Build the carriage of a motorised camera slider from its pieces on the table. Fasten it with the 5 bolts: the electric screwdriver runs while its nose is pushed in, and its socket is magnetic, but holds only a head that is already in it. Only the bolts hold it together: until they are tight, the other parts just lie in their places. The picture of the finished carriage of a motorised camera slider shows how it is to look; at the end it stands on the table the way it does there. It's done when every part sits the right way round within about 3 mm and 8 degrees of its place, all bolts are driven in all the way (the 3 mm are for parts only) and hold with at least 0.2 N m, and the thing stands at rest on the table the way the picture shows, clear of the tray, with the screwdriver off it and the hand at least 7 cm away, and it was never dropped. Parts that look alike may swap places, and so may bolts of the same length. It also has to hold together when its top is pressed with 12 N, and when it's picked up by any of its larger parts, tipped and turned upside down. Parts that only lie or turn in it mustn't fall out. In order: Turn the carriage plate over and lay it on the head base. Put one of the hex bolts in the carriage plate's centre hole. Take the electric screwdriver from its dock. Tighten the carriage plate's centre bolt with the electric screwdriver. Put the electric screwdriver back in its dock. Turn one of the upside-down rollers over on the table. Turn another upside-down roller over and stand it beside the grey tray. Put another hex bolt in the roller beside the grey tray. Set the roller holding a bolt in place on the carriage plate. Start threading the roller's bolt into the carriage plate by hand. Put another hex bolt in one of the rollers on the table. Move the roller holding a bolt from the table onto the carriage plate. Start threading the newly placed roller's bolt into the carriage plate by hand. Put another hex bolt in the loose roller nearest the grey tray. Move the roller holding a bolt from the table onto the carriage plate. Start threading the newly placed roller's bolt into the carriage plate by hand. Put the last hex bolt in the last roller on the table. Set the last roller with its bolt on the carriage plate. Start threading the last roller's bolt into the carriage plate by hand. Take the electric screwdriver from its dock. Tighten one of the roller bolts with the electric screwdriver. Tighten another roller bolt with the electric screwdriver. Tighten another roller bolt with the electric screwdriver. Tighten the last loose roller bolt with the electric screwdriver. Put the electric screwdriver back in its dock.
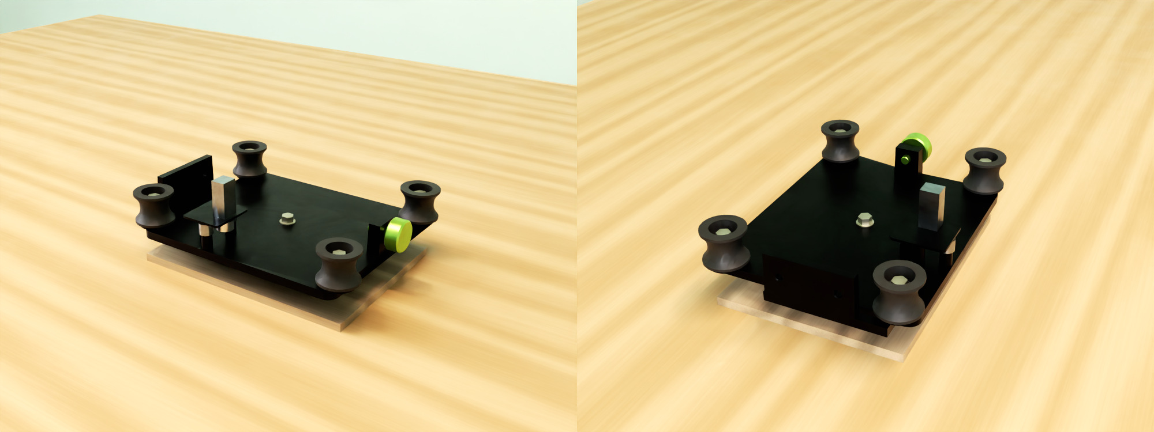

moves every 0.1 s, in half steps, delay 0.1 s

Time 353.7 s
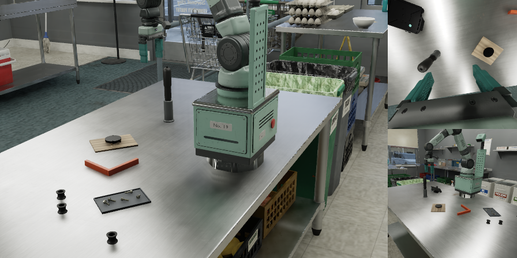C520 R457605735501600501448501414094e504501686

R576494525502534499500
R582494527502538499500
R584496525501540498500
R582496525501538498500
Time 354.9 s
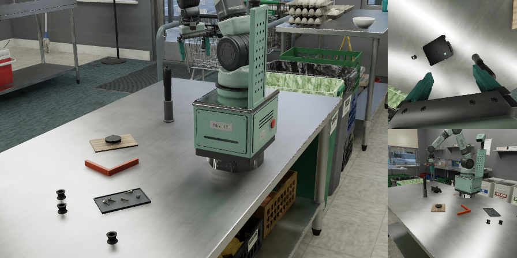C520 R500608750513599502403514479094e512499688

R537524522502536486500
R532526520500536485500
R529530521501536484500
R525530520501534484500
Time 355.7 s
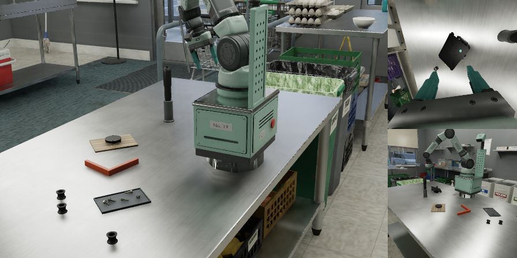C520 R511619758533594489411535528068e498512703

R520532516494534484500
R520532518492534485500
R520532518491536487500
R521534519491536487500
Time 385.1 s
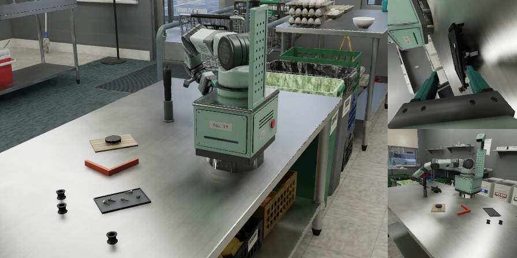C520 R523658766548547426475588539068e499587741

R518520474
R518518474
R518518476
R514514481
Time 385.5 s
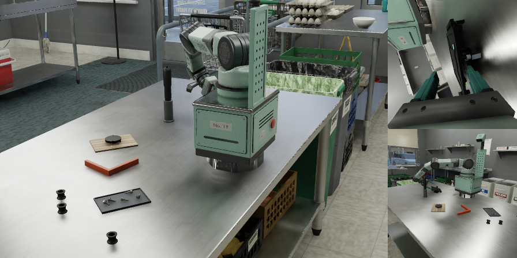C520 R527662761548547426475589539068e497585740

R508510486
R504504493
hold
hold
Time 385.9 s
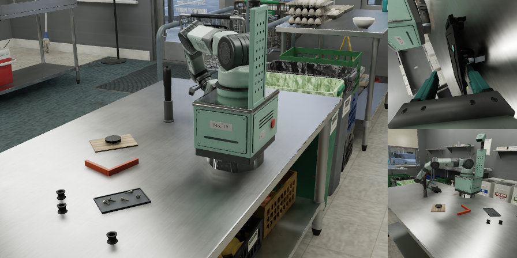C520 R529664759548547426475589539068e497584740

R500500500500500500460
R500500500500500500460
R500500500500500500460
R500500500500500500460
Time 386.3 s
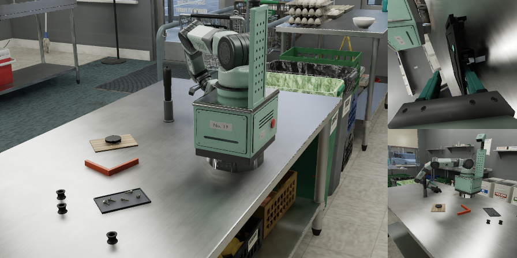C520 R528664759548547426475588539041e497584740

R500500500500500500460
hold
hold
hold
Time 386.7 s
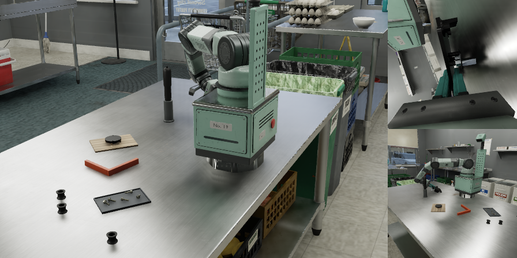C520 R528664759548546426475589539012e497584740

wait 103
R500498500
R500488500503500503500
R500474500507500506500
R498458501512498508500
R494448500516496511500
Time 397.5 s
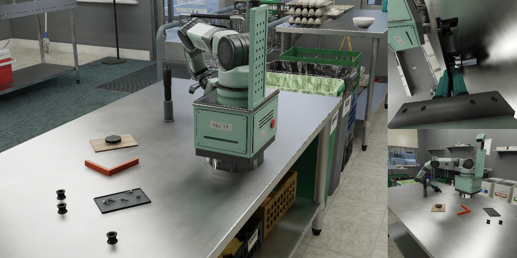C520 R529661759547551428472586542012e495576739

R489448495519490514500
R486452490520484516500
R480458484522480517500
R476460482521478519500
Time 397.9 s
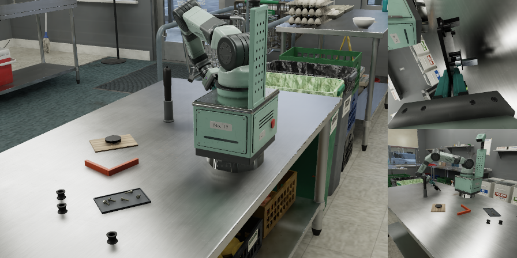C520 R526651757547565440460576551012e490555731

R472464481521478521500
R475466480521478521500
R473466479519478520500
R473466477516476522500
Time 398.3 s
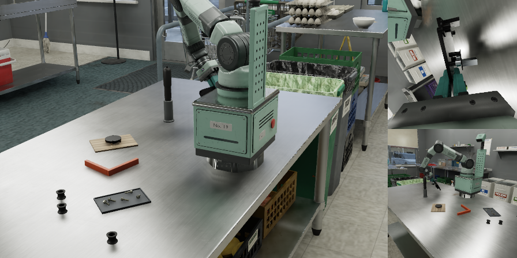C520 R521644753544580460442560555012e488536720

R470472476515474521500
R466474475515472521500
R462480474513472521500
R460482473511470520500
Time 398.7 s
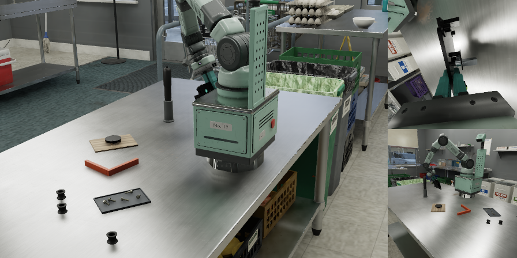C520 R515639748537590477424544548012e490522709

R457488470507468519500
R455490470506468516500
R455492470506468516500
R453490469504466516500
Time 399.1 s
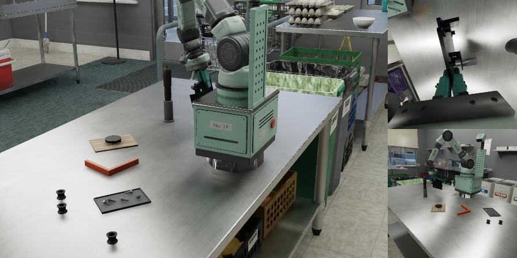C520 R506637742529595490410530531012e493513700

R453490469502466515500
R453492467502466515500
R456494466502466515500
R456494466499466516500
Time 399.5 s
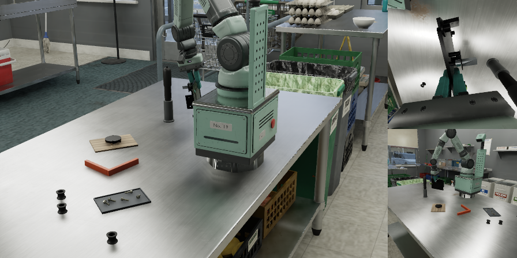C520 R496636736519598499402519508012e496508695

R454494465497466516500
R451494462497466516500
R451496462498466514500
R455496461496466513500
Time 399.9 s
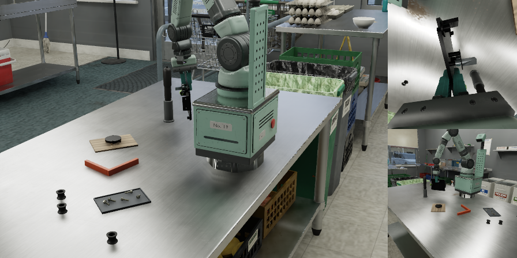C520 R487635728508600502402508484012e500505692

R455496461497464511500
R456494460495464511500
R453496456495464511500
R453496456495464509500
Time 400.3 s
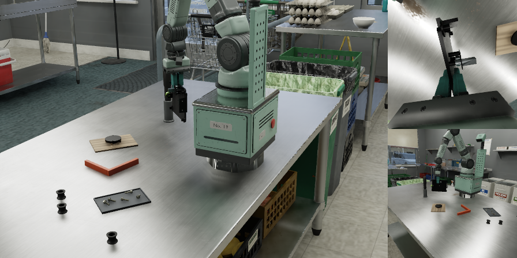C520 R477635720500600500409500459012e502504691

R457498456495464509500
R459498454493464508500
R461498455494464507500
R459498456494464505500
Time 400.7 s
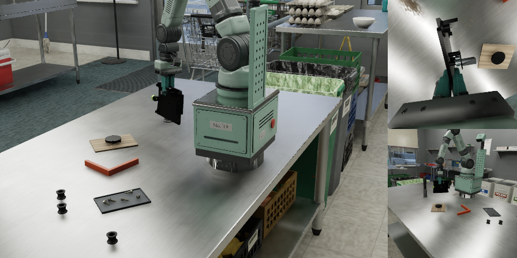C520 R468635711494600496422493437012e502504691

R459498454494462505500
R459498454493462504500
R459498454493464504500
R461498457493464504500
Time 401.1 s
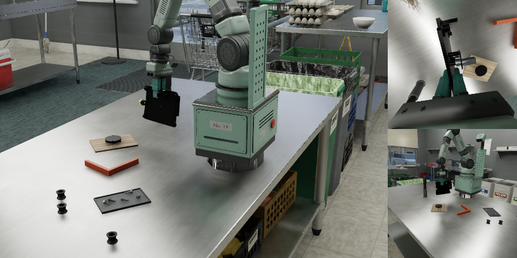C520 R460635702493599490442488419012e499505692

R461500455493464504500
R461500455493462504500
R464500454493462504500
R464502454491464503500
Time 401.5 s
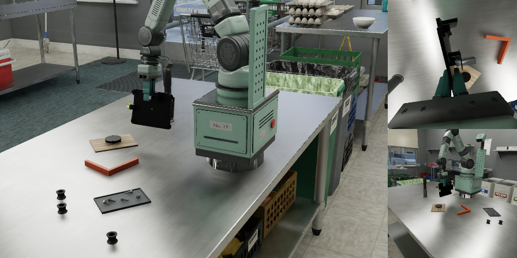C520 R452635693494598483466482408012e496508693

R466502452489466501500
R467504450487464502500
R469504449487464502500
R469504449485466502500
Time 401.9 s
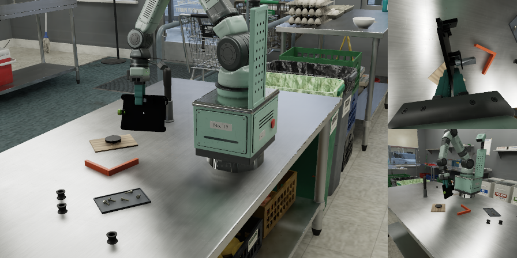C520 R445636683498597475491475404012e491512697

R472506446484468499500
R476510443480468498500
R478512441478468498500
R480514440476468495500
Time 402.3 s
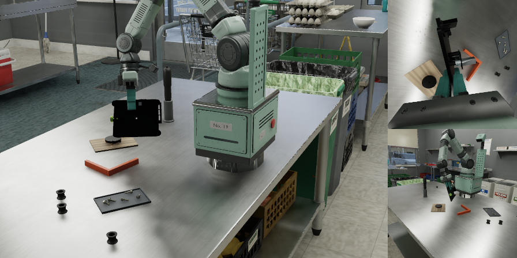C520 R439638672505593463513463408012e484520701

R484516441476472495500
R486516442477472493500e459562525
R490516443476472491500
R492516443474472490500
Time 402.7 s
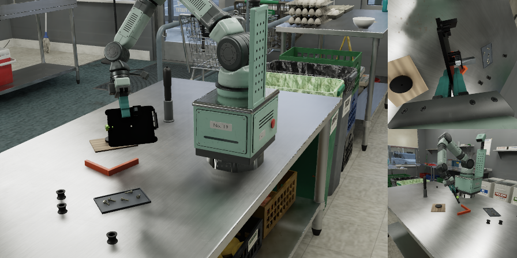C520 R436642659518585451530448420012e476532706

R492516443474474488500
R492516443477474487500
R491518445477474487500
R491518447477474487500
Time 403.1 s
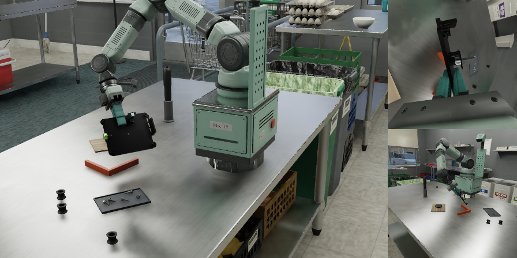C520 R434645648535574443538433437012e466547705

R491518447478474483500
R492520450479476481500
R496528459477478480500
R499536468477482479500
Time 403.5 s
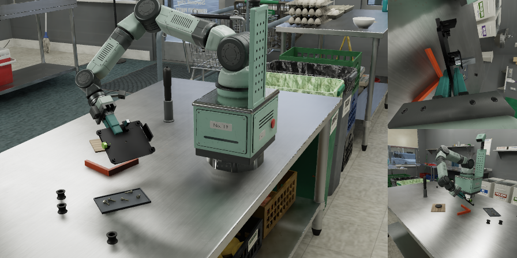C520 R432650638554559440540420456012e456564699

R500544479478486477500
R501546490479492479500
R503540497482494482500
R505530497486496485500
